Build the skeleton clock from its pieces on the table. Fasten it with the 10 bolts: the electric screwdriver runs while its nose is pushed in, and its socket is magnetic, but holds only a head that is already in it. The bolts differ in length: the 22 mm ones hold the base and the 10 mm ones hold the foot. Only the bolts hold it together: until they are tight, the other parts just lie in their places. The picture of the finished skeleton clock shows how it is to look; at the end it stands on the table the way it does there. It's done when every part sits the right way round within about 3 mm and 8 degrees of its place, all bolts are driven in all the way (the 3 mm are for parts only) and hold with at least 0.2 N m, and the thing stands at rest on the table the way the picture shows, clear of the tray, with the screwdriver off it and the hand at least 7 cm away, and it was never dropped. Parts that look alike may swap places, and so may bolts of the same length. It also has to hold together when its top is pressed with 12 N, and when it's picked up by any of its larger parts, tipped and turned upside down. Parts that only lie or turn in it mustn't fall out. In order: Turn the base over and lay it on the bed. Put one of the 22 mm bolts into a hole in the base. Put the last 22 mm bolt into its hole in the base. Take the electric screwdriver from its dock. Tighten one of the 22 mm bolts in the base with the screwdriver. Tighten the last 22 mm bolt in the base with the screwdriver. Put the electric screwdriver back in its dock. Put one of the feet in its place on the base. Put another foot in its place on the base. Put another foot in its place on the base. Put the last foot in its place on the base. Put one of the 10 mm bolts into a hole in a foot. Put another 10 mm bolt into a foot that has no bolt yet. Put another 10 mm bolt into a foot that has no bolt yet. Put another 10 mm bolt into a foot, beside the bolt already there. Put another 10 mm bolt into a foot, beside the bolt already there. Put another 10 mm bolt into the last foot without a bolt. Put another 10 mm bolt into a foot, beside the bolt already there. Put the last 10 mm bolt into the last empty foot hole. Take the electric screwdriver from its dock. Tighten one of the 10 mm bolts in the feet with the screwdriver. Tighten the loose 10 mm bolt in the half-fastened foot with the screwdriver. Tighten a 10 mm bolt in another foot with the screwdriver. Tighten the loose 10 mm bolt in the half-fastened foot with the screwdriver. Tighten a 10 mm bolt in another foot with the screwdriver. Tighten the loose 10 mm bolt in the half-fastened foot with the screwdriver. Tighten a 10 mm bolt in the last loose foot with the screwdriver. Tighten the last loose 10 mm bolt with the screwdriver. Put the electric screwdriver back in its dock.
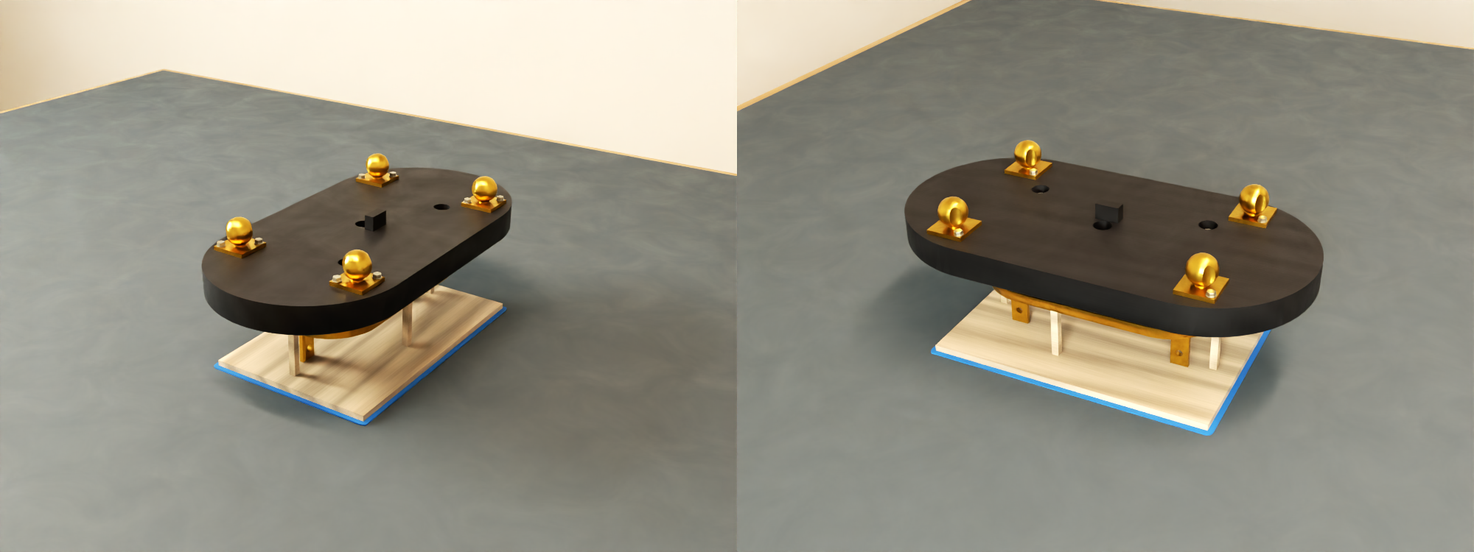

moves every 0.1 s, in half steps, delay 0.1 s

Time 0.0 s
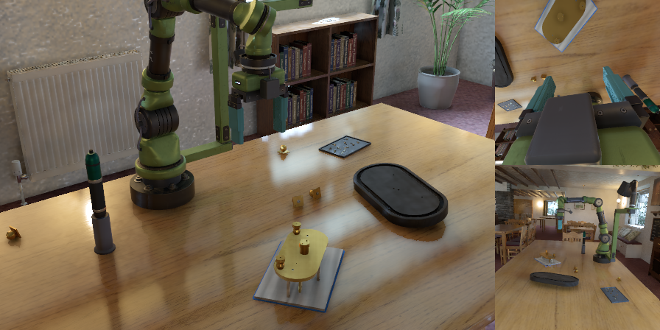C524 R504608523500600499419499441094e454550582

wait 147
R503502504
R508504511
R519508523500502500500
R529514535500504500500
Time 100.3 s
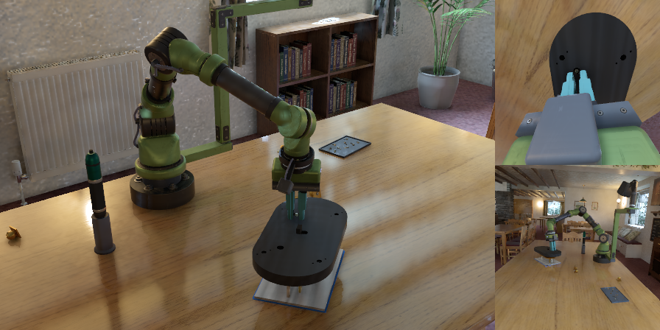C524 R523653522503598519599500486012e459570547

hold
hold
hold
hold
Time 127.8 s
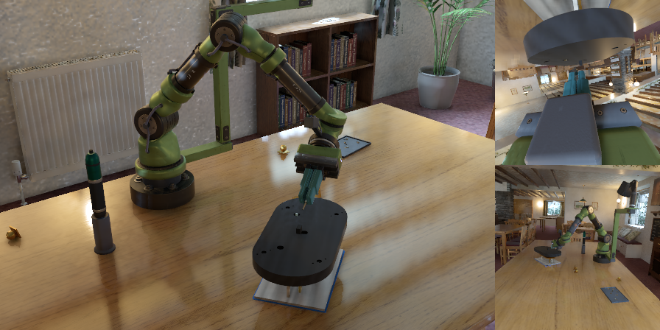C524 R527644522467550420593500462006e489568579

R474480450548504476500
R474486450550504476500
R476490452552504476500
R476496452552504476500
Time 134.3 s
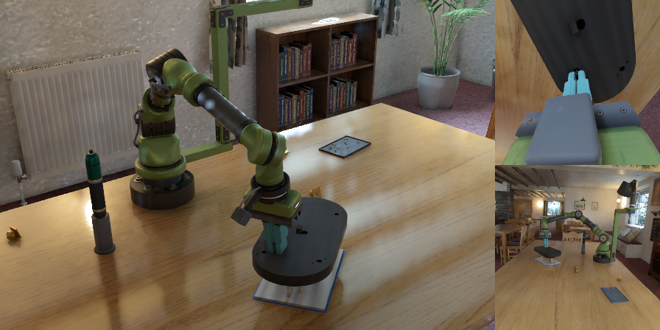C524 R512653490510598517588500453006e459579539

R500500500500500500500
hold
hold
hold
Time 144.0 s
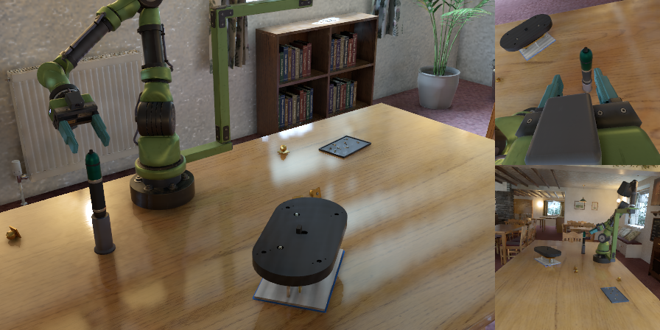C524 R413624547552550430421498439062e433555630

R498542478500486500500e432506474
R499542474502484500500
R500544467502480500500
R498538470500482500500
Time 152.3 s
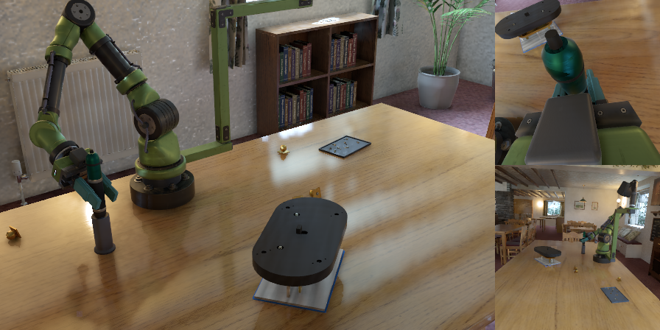C524 R423646528568547443436499423035e395565615

R502472500
R502460498
R500448498
R500440498e555470502
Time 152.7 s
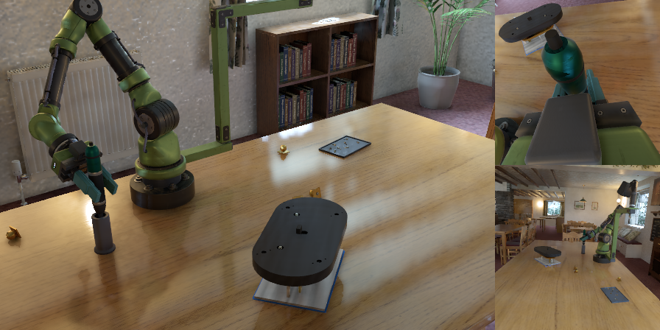C524 R423641528568548444436500423035e401561615

R502436500
R508438498
R521446492
R536456485
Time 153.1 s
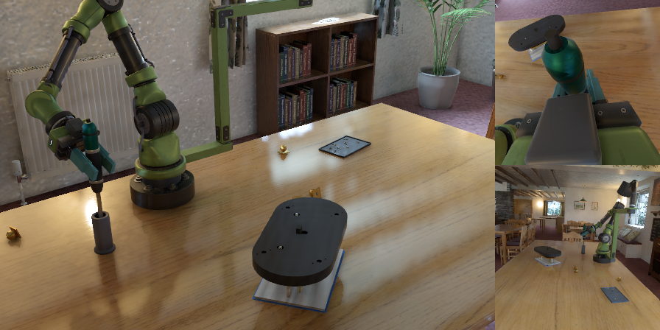C524 R423627528567548444436500423035e414555616

R553468478
R568478471
R581486464
R590490460
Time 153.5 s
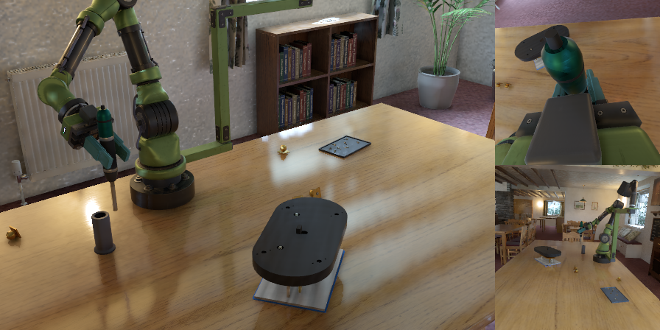C524 R435620523568548444436500423035e421552617

R594494461
R594494461
R594494460
R592496460500500500500
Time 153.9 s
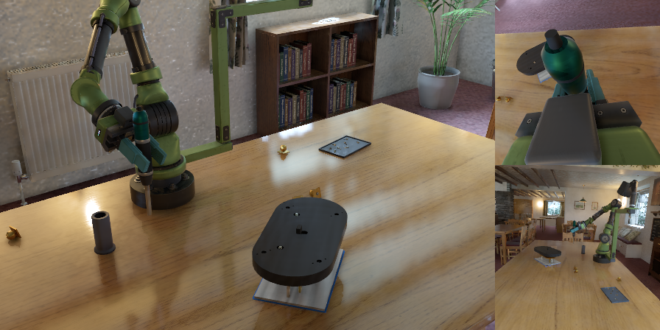C524 R455619514568547444436500423035e424551612

R592496462
R592494462
R594494460
R596494457
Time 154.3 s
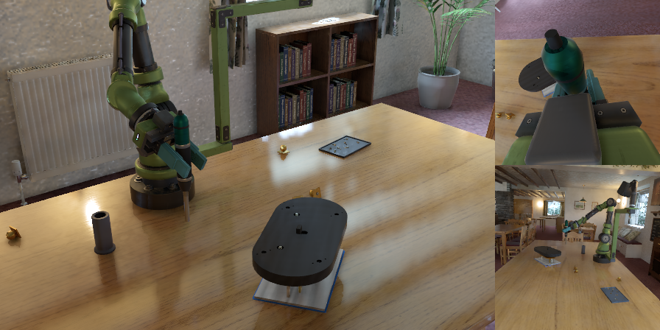C524 R476618505568548444436500423035e431548603

R598494459
R596496461
R592496462
R589496463
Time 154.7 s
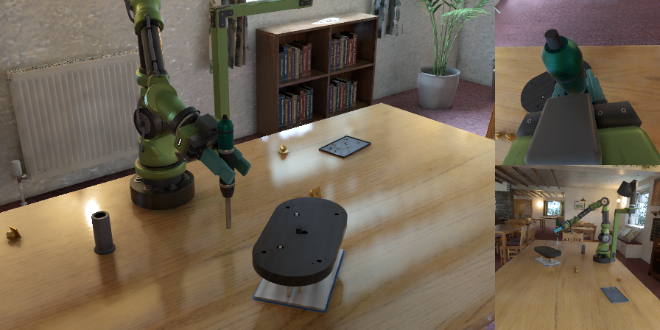C524 R497618497568548444436500423035e442548592

R579498466
R566500471
R549504478500500502500
R533508483
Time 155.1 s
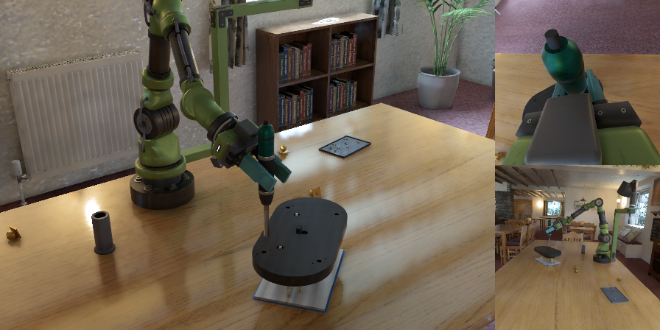C524 R515618490568548444436500423035e454550584

R519510492498500500500
R506510497
R500508498
hold
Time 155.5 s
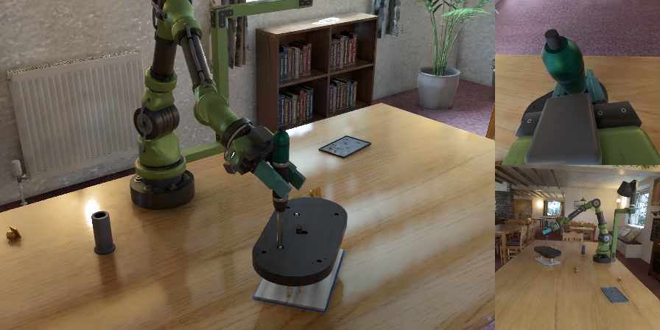C524 R520620487567548444436500423035e458552581

R500500500
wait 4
R498500500
hold
hold
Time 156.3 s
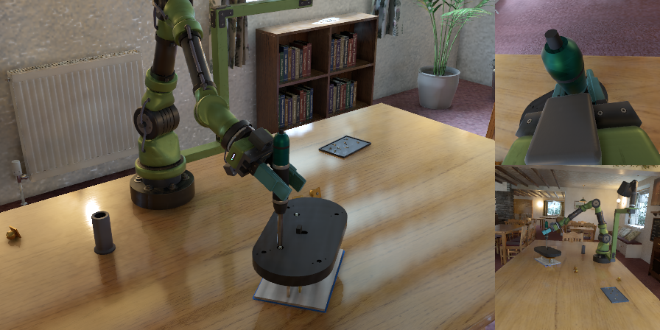C524 R520621487567548444436500423035e459552581

R500498500
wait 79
R500500500
R500502500
R500502500
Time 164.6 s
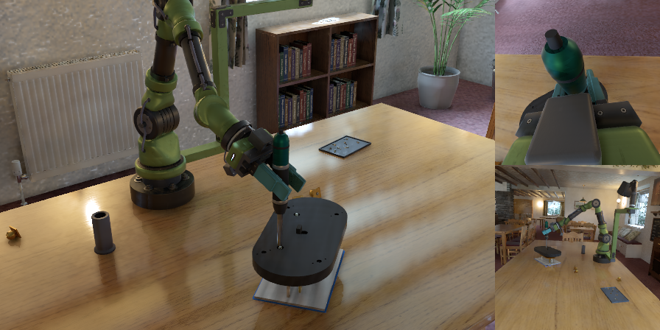C524 R520621487567548444436500423035e459552581

R502502500500500498500
R502504500
R500504500
R498502500
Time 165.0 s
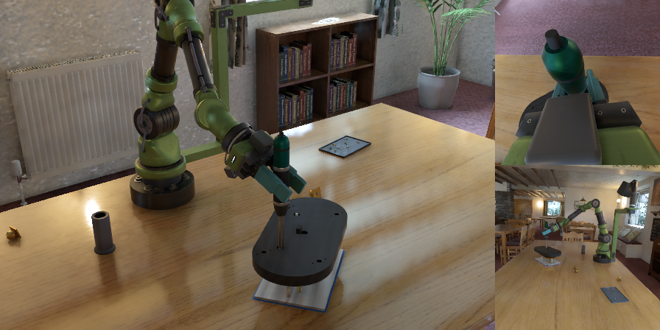C524 R520622487568547444436500423035e460552581

R498504500
hold
R498506500
R500508500
R500510500
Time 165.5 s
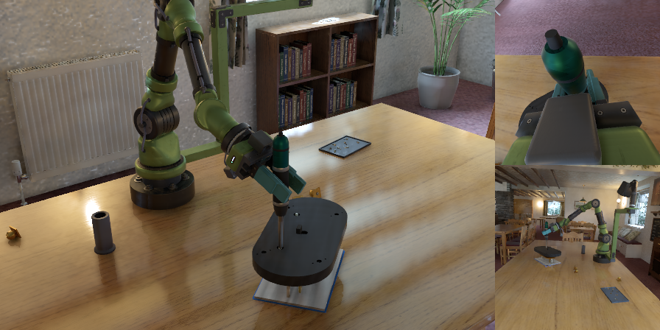C524 R520622487568547444436500423035e460552580

hold
R500508502
R500510502
hold
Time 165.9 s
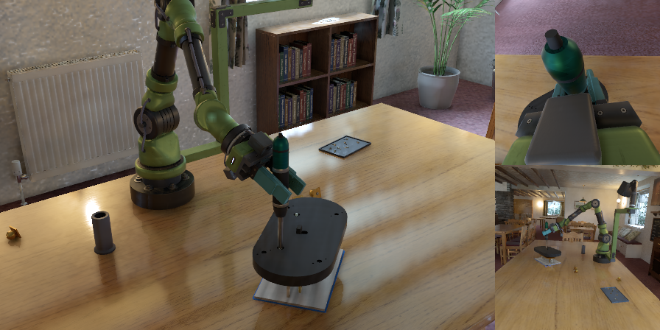C524 R520623487568547444436500423035e460552580

R500510500
hold
R500510502
hold
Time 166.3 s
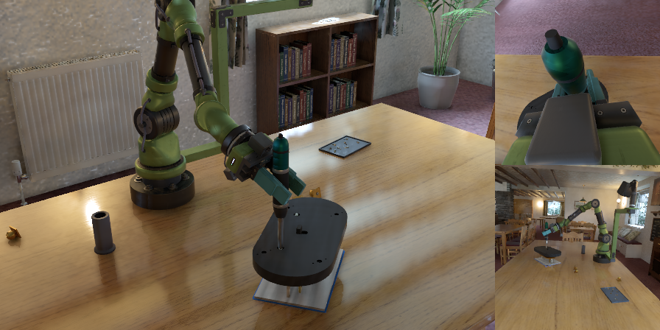C524 R520623487568547443436500423035e460552580

hold
hold
hold
hold
